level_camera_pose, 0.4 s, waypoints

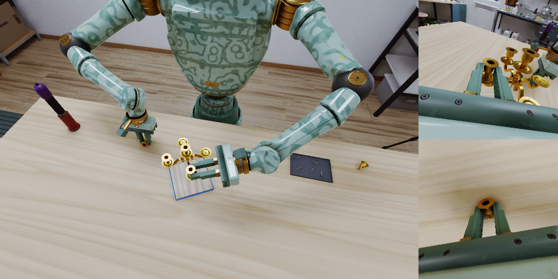R -253 675 460, -2 99 -12, -98 0 17, 19. L -42 528 255, -98 16 -14, -14 1 99, 20. Base. Camera 690, 0 82 57, 100 0 0
R437669365498599488402500517019 L489632314402516486486501599020 B500500500

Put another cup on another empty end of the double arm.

R437669365498599488402500517017 L490632314402515486486501599017
